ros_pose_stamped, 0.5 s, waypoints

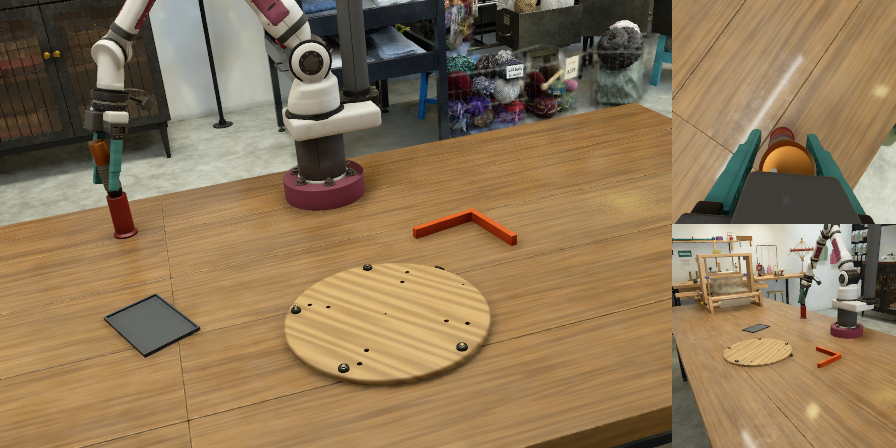R 5 -428 121, 17 -27 -95, -87 -49 -1, 52. Camera 1395 -280 634, -88 19 -45, 25 96 -10
pose: {position: {x: 0.0054, y: -0.4279, z: 0.1207}, orientation: {x: 0.852, y: -0.499, z: 0.141, w: 0.074}}
gripper: {position: 0.0524}

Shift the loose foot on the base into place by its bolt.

pose: {position: {x: 0.0054, y: -0.4278, z: 0.1293}, orientation: {x: 0.852, y: -0.499, z: 0.141, w: 0.074}}
gripper: {position: 0.0624}
